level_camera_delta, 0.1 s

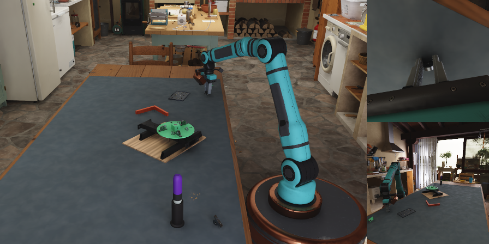R 165 829 2216, 0 100 0, 53 0 -85, 21. Base. Camera 846, 0 43 90, 100 -1 0

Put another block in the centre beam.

R500496498500500500491
